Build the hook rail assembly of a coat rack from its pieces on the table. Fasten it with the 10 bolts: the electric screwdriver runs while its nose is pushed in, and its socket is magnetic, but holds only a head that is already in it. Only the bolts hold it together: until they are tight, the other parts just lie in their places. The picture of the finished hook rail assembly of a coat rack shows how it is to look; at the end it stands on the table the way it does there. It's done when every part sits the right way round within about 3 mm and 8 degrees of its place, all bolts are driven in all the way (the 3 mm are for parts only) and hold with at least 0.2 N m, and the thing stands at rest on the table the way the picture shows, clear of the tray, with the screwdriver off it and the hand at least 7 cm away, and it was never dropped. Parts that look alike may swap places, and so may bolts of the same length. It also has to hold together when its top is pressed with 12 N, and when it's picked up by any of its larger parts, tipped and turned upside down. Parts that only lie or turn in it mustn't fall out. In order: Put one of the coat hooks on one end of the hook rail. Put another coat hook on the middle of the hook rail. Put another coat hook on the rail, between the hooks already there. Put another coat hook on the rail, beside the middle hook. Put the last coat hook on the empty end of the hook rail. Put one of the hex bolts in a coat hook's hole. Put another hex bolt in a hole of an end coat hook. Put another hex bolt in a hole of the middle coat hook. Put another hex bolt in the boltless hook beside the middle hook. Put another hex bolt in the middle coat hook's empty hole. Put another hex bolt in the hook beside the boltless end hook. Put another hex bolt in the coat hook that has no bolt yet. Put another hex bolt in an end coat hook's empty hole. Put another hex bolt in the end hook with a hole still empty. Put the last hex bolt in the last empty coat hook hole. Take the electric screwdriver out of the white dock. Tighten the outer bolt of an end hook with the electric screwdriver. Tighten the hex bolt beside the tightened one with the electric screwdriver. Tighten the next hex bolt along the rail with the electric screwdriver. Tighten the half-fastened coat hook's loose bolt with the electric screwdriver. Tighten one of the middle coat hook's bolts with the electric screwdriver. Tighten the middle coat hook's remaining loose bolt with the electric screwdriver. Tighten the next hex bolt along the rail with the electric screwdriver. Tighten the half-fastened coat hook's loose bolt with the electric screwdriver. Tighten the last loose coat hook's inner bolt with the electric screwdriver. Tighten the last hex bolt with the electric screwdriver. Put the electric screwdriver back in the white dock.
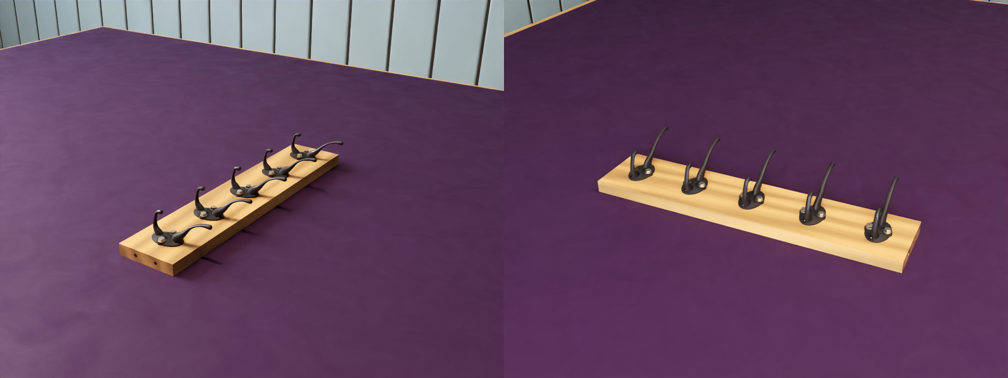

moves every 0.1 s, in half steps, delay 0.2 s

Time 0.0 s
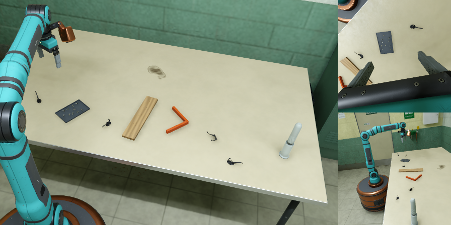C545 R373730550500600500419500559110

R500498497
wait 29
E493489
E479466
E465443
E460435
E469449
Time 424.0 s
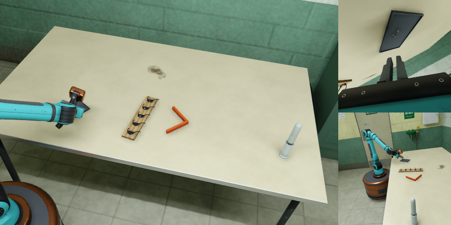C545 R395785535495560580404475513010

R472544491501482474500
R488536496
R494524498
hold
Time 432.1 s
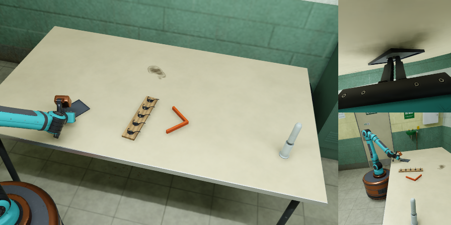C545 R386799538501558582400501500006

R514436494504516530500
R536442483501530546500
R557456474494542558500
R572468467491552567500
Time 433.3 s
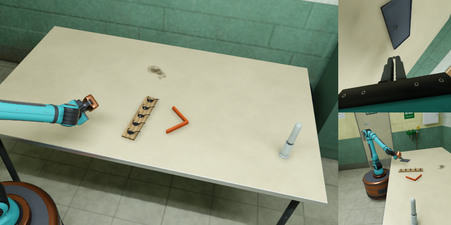C545 R408785528503566575445438556006

R564496472484570563500
R564496471483572562500
R564496471483574559500
R565498469484574558500
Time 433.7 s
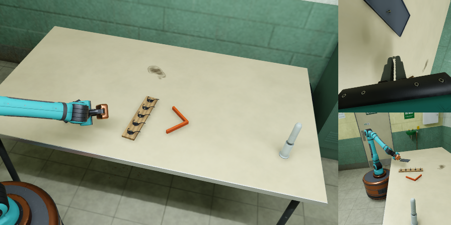C545 R418785524503573568494432573006

R567500471484576554500
R568500470484578553500
R567502472484580550500
R568500472485580547500
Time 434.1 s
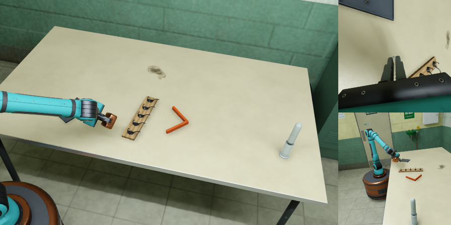C545 R429785519504580560544444571006

R567500471484582545500
R570498471484582543500
R572496469485584540500
R576496466487586538500
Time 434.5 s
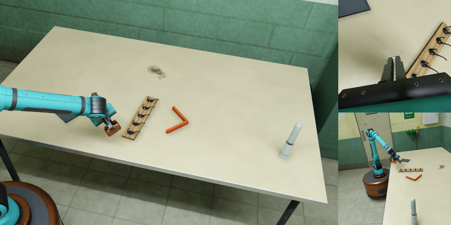C545 R440785515506586551582467546006

R578498466486584534500
R578500466487580528500
R571504469489570522500
R562508472493556516500
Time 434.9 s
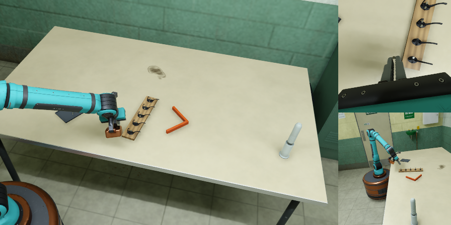C545 R452785510508591542599489505006

R549512478496542511500
R532520486
R515526493499512502500
R503528497
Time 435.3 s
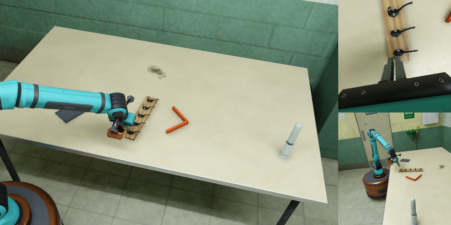C545 R463786505511593534596499472006

R497528499
R497528499
R496524499
hold
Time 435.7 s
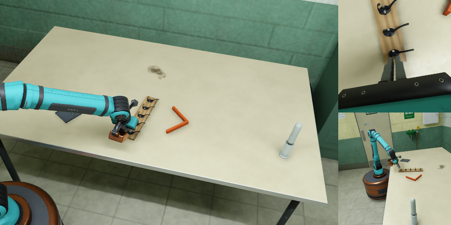C545 R465791505511594533594500467006

R498506501
hold
hold
hold
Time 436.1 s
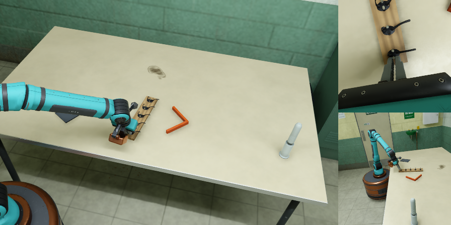C545 R465794505511594533594500467006

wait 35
R497498499
R496504501
R496508501
R496510501
R496508501
R497506499
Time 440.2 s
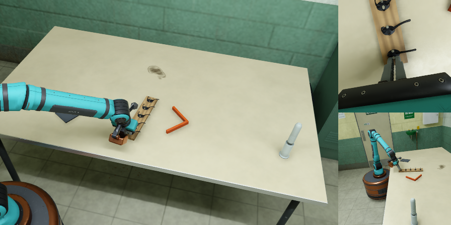C545 R465795505511594533594500467006

R497504499
R499504498
hold
R498502501
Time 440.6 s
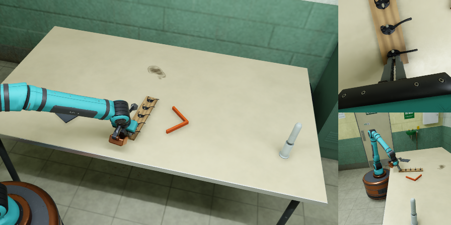C545 R464797505511594533594500467006

R497502499
hold
R499502498
hold
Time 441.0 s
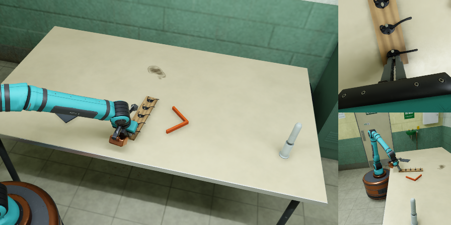C545 R465797505511594533594500467006

R497500499
hold
hold
hold
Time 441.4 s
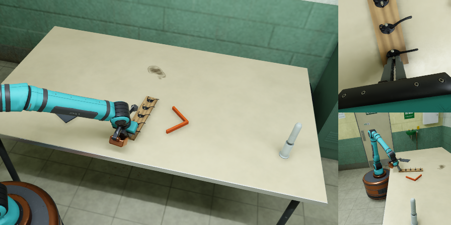C545 R465798505511594533594500467006

hold
hold
hold
hold
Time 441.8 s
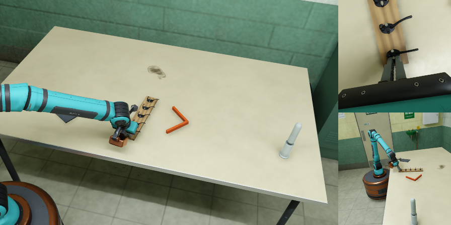C545 R465798505511594533594500467006

R498496501
hold
hold
hold
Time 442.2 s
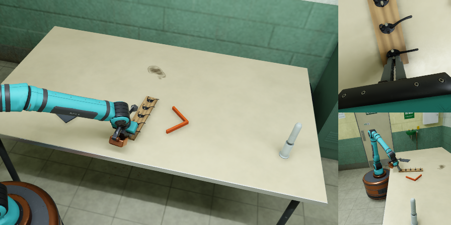C545 R465798505511594533594500467006

hold
R497498499500500500506
hold
hold
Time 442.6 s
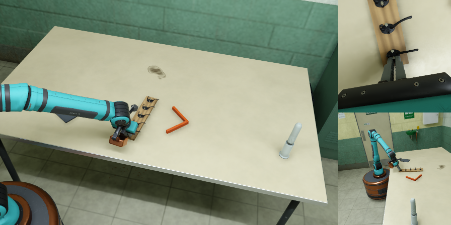C545 R465798505511594533594500467006

hold
hold
R497492499
R497488499
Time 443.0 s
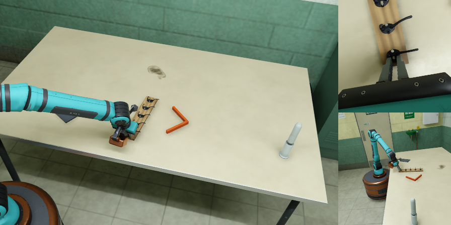C545 R464798505511594533594500467012

R496484495
R495480493
R495480493
R496480495
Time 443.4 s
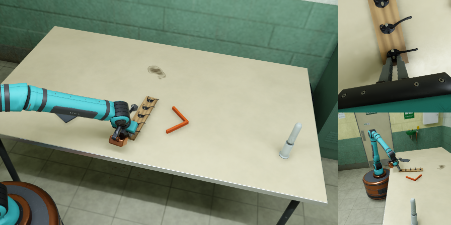C545 R464797505511594533594500467012

R497486497
R497490497
hold
hold
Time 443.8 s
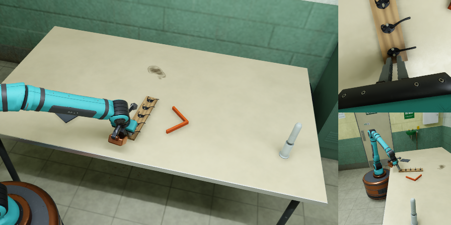C545 R464795504511594533594500467012

hold
hold
R498496501
hold
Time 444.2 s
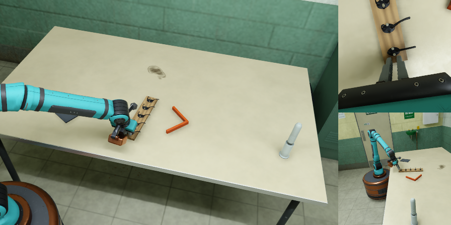C545 R464794503511594533594500467012

hold
hold
hold
hold
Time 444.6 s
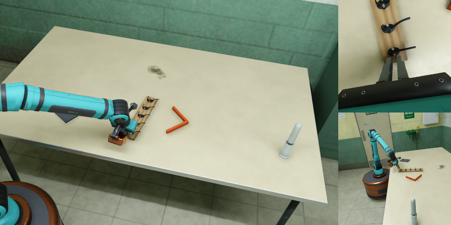C545 R464794503511594533594500467012

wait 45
R497492499
R497478499
R494460502498500501500
R486444507495496504500
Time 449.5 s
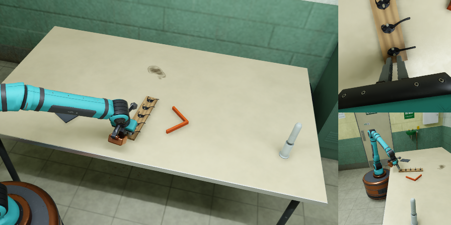C545 R464794503511594533594501467012

R468440518489490510500
R437452533479482518500
R409468548472478524500
R392482555465474528500
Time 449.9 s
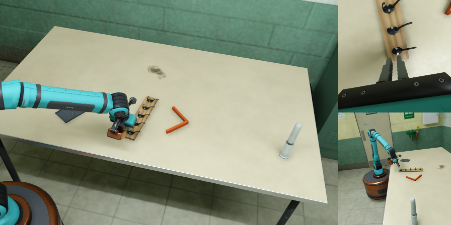C545 R461786505508595530595502469012

R386486559458474529500
R387492559453474526500
R390494559448474524500
R390494556445476519500
